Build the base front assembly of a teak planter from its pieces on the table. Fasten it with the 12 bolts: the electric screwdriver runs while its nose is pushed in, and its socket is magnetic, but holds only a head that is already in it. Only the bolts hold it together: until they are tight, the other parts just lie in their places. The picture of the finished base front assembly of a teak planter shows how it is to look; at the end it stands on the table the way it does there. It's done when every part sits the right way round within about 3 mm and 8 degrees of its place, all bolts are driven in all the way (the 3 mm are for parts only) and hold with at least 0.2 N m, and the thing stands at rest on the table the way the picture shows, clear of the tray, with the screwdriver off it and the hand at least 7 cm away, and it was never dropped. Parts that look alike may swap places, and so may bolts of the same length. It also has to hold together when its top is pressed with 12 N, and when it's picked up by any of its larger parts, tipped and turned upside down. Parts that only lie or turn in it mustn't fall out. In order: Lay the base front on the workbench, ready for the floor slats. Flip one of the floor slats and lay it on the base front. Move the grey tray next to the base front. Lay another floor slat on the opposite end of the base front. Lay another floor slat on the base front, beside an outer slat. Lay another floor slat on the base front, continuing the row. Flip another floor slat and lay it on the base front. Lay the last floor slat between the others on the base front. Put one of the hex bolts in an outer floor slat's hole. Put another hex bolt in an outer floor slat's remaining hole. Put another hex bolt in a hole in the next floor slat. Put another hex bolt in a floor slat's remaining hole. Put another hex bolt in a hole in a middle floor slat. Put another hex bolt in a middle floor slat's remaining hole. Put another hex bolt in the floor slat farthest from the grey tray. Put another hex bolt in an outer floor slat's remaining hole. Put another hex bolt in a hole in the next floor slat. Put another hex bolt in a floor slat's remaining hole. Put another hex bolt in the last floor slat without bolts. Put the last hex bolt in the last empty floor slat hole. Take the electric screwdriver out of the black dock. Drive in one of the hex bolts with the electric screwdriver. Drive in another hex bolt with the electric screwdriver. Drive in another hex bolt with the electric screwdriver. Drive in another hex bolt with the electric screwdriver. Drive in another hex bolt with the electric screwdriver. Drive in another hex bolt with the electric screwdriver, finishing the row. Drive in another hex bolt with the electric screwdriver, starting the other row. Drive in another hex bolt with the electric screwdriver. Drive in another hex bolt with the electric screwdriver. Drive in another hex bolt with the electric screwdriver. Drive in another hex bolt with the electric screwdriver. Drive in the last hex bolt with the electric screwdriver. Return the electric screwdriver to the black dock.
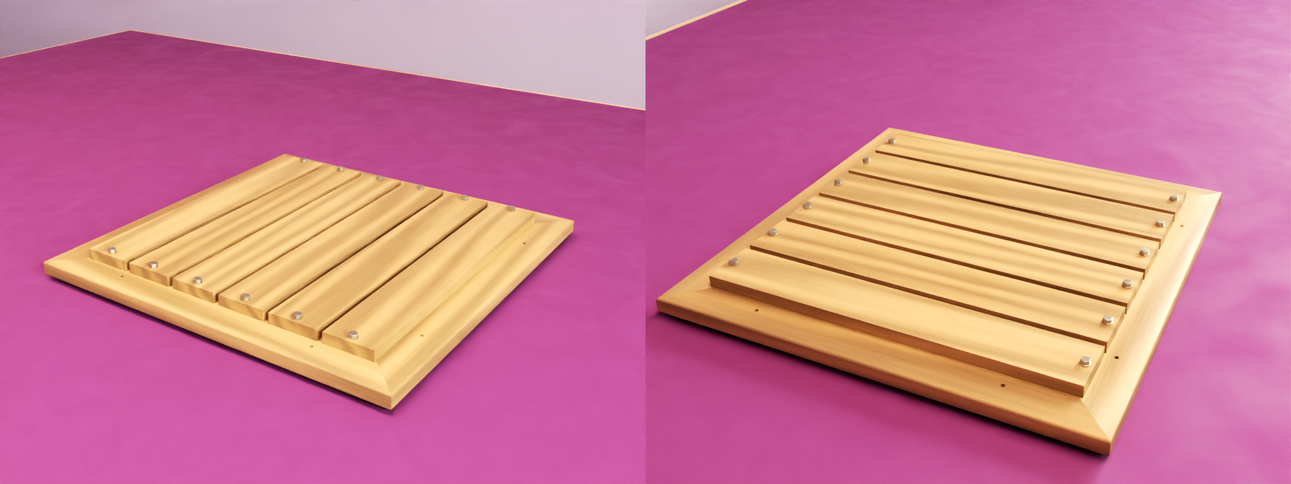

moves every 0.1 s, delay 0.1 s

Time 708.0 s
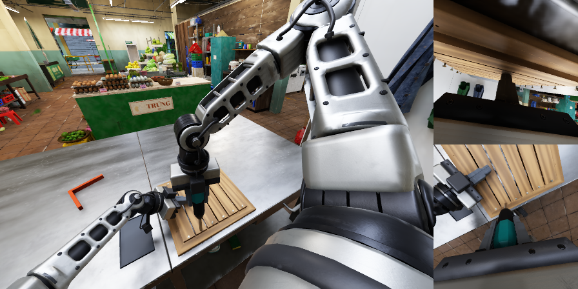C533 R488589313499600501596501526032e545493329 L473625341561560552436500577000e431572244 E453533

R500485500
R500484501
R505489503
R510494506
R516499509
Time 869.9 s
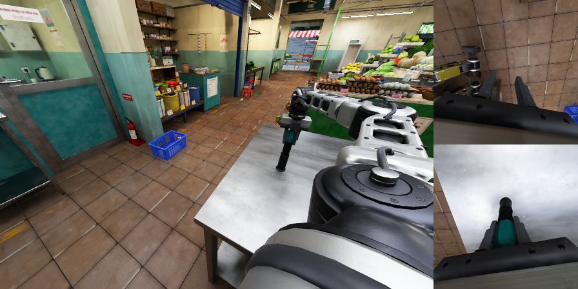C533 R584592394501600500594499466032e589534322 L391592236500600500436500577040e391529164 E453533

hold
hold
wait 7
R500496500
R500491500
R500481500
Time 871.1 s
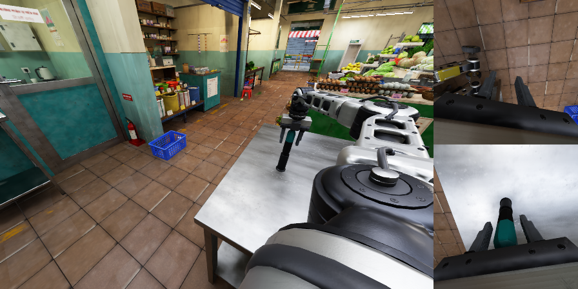C533 R584592394501600501594500466058e589534321 L391592236500600500436500577040e391529164 E453533

R500472500
R500467500
R499466500
R499467500
R500468500
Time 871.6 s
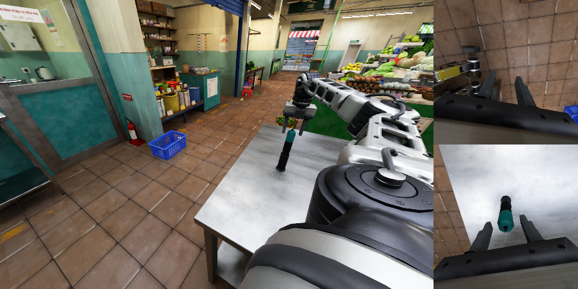C533 R584575394500600501594500466058e588533323 L391592236500600500436500577040e391529164 E453533

R500476500
R500485500
R500493500
hold
R500500500
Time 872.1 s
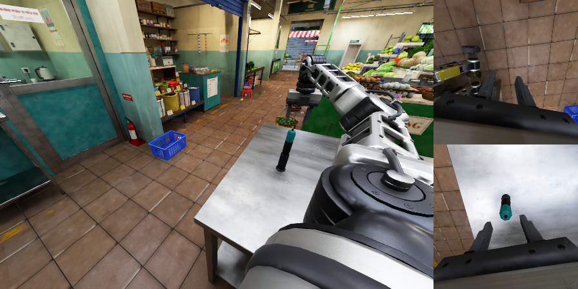C533 R584566394500600501594500465058e586533325 L391592236500600500436500577040e391529164 E453533

hold
hold
hold
hold
hold
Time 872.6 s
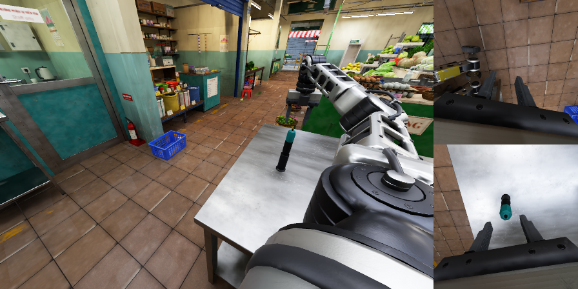C533 R584566394501600501594500465058e586533325 L391592236500600500436500577040e391529164 E453533

hold
hold
hold
hold
hold
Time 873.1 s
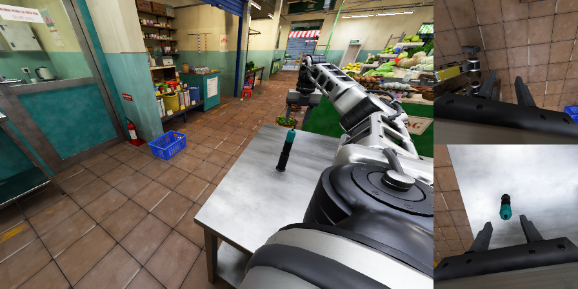C533 R584566394501600501594500465058e586533325 L391592236500600500436500577040e391529164 E453533

done
